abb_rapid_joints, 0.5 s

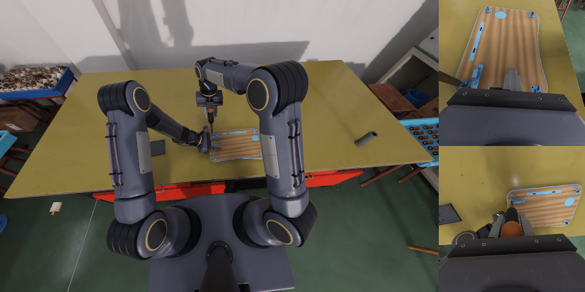R joints -34 50 -16 70 -6 70 26, 533 -7 191, -2 0 -100, 0 -100 0, 34. L joints -12 59 -10 104 75 41 28, 444 -38 26, 0 -78 -63, -100 0 0, 0. Torso joints 481. Base. Camera 40 -5 719, 51 -5 -86, -9 -100 0
T_ROB_R: MoveAbsJ [-34.5,50.2,-15.5,69.9,-6.5,70.3,26.4], vmax, fine, tool0;
T_ROB_R: g_MoveTo 34.4;
T_ROB_L: MoveAbsJ [-11.9,59.3,-10.0,103.8,74.9,40.7,28.5], vmax, fine, tool0;
T_ROB_L: g_MoveTo 0.0;
Set_torso [481.3];
Set_base [0.0,0.0,0.0];

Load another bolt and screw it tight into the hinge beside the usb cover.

T_ROB_R: MoveAbsJ [-34.0,51.5,-15.4,71.2,-6.5,67.6,26.6], vmax, fine, tool0;
T_ROB_R: g_MoveTo 24.1;
T_ROB_L: MoveAbsJ [-12.1,59.8,-10.1,103.6,74.9,40.1,28.5], vmax, fine, tool0;
Set_base [0.0,0.1,0.0];
